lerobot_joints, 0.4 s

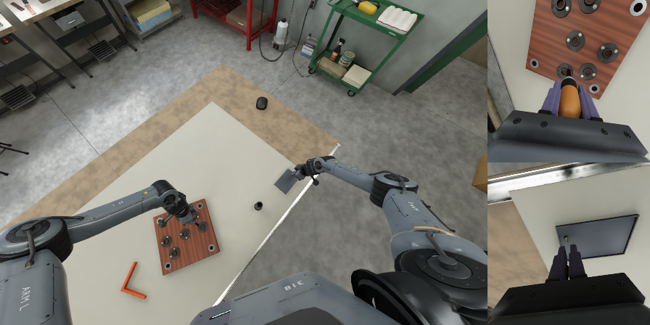R joints 27 46 -72 56 -31 -7 53, 405 -416 41, 18 11 -98, -53 85 0, 9. L joints 69 34 -119 93 -58 -9 70, 322 221 177, -24 3 -97, 95 21 -23, 31. Torso joints 677. Base. Camera 213 -17 1024, 35 -11 -93, -30 -95 0
{"right_j1.pos": 27.4, "right_j2.pos": 46.1, "right_j3.pos": -72.5, "right_j4.pos": 56.0, "right_j5.pos": -30.8, "right_j6.pos": -7.0, "right_j7.pos": 52.6, "right_grip.pos": 10, "left_j1.pos": 68.5, "left_j2.pos": 34.5, "left_j3.pos": -119.2, "left_j4.pos": 93.3, "left_j5.pos": -58.3, "left_j6.pos": -8.8, "left_j7.pos": 70.4, "left_grip.pos": 33, "t1.pos": 676.5, "forward.pos": 0.0, "left.pos": 0.0, "turn_left.pos": 0.0}

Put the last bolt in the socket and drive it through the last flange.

{"right_j1.pos": 27.3, "right_j2.pos": 45.8, "right_j3.pos": -72.4, "right_j4.pos": 55.5, "right_j5.pos": -30.5, "right_j6.pos": -7.2, "right_j7.pos": 52.7, "right_grip.pos": 10, "left_j1.pos": 68.6, "left_j2.pos": 34.6, "left_j3.pos": -119.2, "left_j4.pos": 93.4, "left_j5.pos": -58.4, "left_j6.pos": -8.8, "left_j7.pos": 70.4, "left_grip.pos": 0, "t1.pos": 676.6, "forward.pos": 0.0, "left.pos": 0.0, "turn_left.pos": 0.0}
